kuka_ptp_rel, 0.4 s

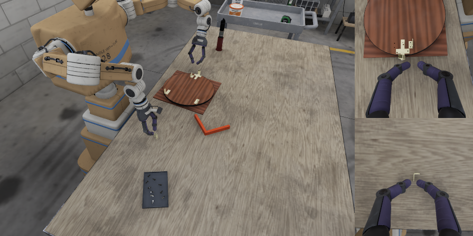R joints 116 24 -127 117 -57 -8 -91, 411 -209 44, 26 1 -97, 0 -100 -1, 11, tips 0 -14 146, 0 13 147. L joints 103 58 -107 78 -70 35 110, 423 363 80, 0 -50 -87, -100 7 -4, 15, tips 0 16 146, 0 -15 146. Torso joints 402. Base. Camera 760 -808 824, -25 65 -71, 93 37 1

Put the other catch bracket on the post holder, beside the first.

R: PTP_REL {A1 -3.44, A2 0.36, A3 1.03, A4 -2.40, A5 -0.48, A6 -1.75, A7 -2.20}
L: GRIP(14.9)
